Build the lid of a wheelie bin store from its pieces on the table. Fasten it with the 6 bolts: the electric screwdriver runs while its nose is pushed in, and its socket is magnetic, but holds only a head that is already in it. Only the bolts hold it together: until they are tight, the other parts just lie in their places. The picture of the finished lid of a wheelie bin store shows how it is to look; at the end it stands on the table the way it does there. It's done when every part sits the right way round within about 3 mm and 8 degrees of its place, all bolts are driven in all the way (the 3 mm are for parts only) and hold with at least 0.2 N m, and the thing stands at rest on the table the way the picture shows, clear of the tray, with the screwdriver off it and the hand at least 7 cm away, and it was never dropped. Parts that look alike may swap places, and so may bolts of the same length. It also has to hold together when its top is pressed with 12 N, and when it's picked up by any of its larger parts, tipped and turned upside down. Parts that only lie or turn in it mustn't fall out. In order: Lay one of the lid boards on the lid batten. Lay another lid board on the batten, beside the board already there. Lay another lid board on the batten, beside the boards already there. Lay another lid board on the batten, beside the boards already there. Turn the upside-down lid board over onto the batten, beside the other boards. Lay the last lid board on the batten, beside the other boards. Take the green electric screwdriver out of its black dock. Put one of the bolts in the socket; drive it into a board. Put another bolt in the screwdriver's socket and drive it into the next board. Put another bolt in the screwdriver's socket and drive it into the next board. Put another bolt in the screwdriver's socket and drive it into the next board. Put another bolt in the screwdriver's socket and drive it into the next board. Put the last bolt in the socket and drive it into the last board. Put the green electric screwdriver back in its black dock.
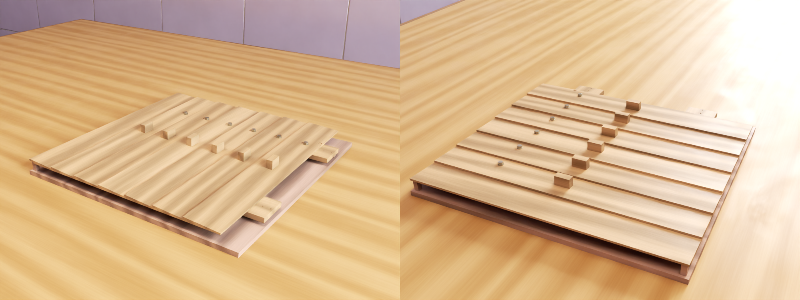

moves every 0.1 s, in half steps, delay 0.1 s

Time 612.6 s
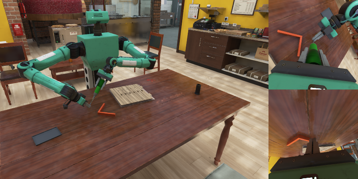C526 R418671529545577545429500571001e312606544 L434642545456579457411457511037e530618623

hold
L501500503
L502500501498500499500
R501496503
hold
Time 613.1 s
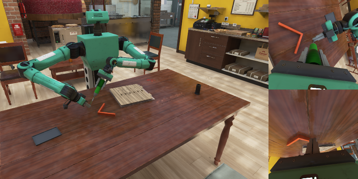C526 R418671529545577545429500571001e312606544 L434642545457579456412453503037e530619623

hold
L501498503
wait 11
R501496503500500500514
R501498503500500500511
hold
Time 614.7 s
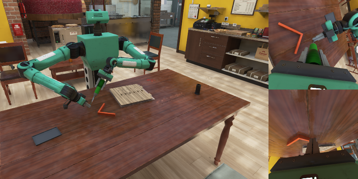C526 R418671529545577545429500571011e312606544 L434642544457579456412454503037e530619623

hold
hold
R499494502 L502492505
R496490498 L503488508
R494482495496498503500 L510484515500500500500
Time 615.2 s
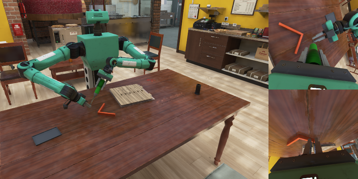C526 R418670529546577545429500571012e311606544 L434642545457579456411454503037e530618623

R491474491490494506500 L522480523
R491468486478488511500 L536480535503500499500
R495468484468482517500 L546484547505500496500
R495468484462478521500 L555490558506500492500e545480535
R493468483459476526500 L561492568509500491500
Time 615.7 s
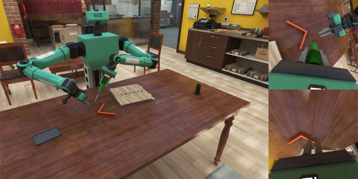C526 R416663525532589533421506561012e313602542 L443639554460582459410457501037e538616630

R491468482460474529500e530476477 L565492575510500489500
R495468484463472528500 L570492577514500487500
R494468486466474525500 L574492579515500485500
R493468487472478524500 L577488581515500485500
R494474490479486518500 L576488583516502483500e547466556
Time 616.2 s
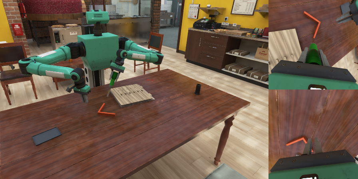C526 R414656520506600506408503540012e320597538 L461637574470590469406467497037e551610643

R498480495487490511500 L576488583516502483500
R498490499495494506500 L574490582518500482500
R499494502498498504500 L574488582517500484500
L574490582516500483500
L574492582516500483500e532472569
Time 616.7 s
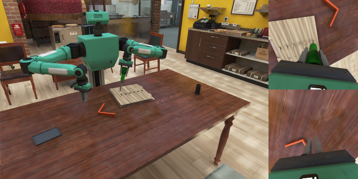C526 R414653519500600500406500535012e322596537 L480635595483597483402482494037e561602660

L573492581516500483500
L573492581515500485500
L572496578514500487500
L568498572511500488500
L560502566510500489500
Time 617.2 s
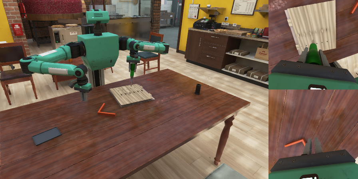C526 R414653519500600500406500535012e322596537 L498634615495600495400495492037e567598680

L554508560509500491500
L545512548507500495500
L537514537504500497500
L525512526
L514510516501500498500
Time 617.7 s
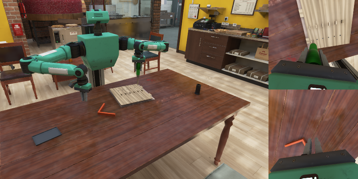C526 R414653519500600500406500535012e322596537 L508638627499600500400499492037e569598696

L505506507
L501500503
hold
hold
hold
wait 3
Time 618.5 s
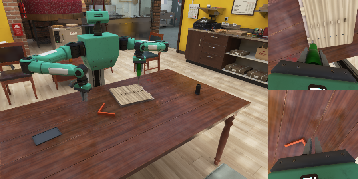C526 R414653519500600500406500535012e322596537 L509639628500600500400500492037e569599697

hold
hold
hold
hold
hold
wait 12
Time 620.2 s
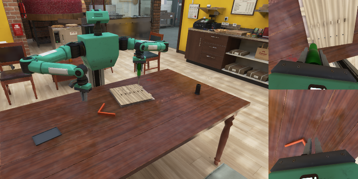C526 R414653519500600500406500535012e322596537 L509639628500600500400500492037e569599697

hold
hold
hold
hold
hold
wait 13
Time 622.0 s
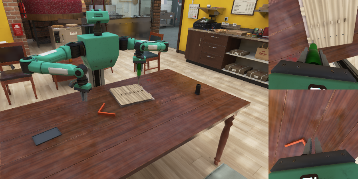C526 R414653519500600500406500535012e322596537 L509639628500600500400500492037e569599697

hold
hold
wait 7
L500500504
L501508507
L500514509
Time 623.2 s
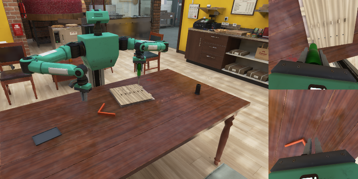C526 R414653519500600500406500535012e322596537 L509640628500600500400500492037e569599698

L499512506
L498510504
L499506502
L500504500
L503500499
